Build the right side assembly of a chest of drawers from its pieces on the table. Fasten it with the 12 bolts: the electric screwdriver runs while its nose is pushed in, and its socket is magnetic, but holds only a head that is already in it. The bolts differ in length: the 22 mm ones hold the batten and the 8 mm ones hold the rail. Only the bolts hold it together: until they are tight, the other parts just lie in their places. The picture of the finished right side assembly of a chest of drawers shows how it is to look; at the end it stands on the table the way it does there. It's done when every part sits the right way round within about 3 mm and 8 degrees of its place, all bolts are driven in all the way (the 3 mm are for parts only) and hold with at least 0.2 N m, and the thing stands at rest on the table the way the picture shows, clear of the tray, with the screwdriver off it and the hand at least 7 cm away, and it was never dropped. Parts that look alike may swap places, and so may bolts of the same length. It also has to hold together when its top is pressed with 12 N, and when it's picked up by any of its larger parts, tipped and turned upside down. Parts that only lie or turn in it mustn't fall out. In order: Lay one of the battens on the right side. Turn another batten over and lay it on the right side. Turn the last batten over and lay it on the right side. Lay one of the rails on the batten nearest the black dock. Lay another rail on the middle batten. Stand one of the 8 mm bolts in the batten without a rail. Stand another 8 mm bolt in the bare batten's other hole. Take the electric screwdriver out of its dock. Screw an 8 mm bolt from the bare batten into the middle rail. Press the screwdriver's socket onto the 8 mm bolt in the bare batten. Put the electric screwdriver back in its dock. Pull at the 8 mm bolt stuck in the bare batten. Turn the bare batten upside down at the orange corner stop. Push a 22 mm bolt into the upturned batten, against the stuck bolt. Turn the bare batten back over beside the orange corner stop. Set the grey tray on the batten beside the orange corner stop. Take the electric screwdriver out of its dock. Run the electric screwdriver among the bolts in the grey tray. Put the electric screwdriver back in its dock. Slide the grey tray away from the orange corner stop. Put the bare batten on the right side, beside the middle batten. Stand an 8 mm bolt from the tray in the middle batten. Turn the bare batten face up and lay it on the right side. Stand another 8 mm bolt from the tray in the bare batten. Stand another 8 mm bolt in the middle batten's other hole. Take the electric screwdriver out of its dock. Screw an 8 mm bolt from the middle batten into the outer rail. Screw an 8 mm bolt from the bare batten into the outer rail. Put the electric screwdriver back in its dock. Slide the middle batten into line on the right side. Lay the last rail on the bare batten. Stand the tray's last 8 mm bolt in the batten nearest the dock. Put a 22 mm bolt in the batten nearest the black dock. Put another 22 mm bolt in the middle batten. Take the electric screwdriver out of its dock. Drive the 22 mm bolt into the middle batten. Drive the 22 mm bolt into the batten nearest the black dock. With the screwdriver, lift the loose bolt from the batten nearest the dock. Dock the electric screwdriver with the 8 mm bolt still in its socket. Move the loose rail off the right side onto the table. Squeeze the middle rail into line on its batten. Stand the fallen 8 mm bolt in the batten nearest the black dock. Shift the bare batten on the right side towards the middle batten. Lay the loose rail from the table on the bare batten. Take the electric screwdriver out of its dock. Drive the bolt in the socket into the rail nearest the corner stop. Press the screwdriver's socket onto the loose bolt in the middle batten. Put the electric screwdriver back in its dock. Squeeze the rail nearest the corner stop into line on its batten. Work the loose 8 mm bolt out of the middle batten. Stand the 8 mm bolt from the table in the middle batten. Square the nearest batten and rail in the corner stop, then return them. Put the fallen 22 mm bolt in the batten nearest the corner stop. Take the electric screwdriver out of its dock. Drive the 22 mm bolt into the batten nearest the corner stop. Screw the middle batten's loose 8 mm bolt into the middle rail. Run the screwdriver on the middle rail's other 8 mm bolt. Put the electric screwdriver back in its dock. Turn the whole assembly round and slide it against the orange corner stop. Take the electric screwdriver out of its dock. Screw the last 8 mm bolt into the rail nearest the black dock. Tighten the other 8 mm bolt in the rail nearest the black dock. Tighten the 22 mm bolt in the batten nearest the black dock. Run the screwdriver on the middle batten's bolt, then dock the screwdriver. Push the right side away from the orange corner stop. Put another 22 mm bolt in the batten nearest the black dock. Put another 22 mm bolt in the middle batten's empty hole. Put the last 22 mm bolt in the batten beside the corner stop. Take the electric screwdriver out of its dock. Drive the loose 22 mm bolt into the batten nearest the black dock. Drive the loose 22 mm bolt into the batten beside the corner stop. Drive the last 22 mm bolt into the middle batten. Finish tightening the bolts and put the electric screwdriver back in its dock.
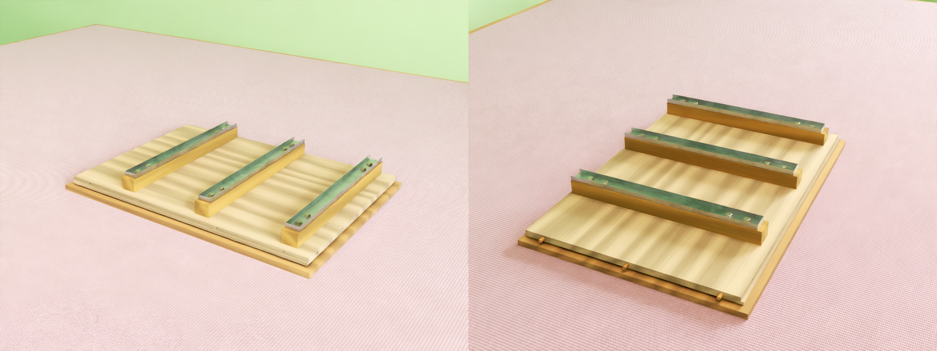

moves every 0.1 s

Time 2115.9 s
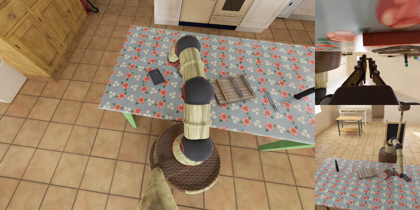C567 R574703381565529430573499568006e534602363

R499509498
R499504499
R499502499
hold
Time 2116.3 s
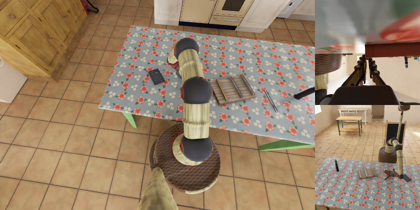C567 R574707381565528430573499568006e534604364

hold
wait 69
R499499499
R498500500
R498500502
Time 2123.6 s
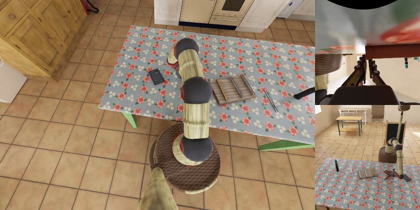C567 R573707381565529430573499568006e533605364

R498499502
R497499502
R497500502
R498500502
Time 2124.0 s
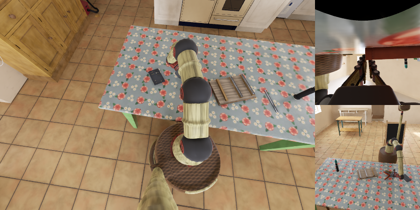C567 R572708383565529430573499568006e533606364

R499500501
hold
R500500499
hold
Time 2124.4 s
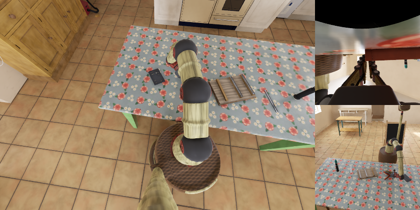C567 R572708383565529430573499568006e533607365

hold
hold
hold
R500498499500500500506
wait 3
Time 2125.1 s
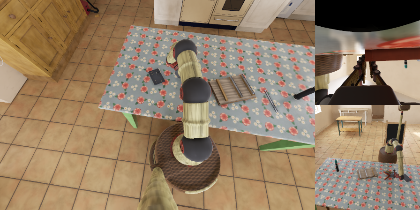C567 R572708383565528430573500568012e533607365

hold
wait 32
R499498499
hold
R498498500
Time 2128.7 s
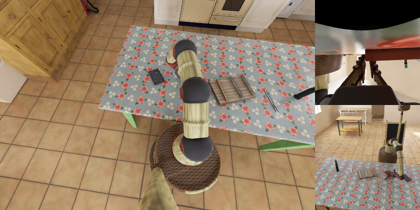C567 R572708383565528430573500568012e532607365

R498499500
hold
hold
R500499499
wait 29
R500499499501500500494
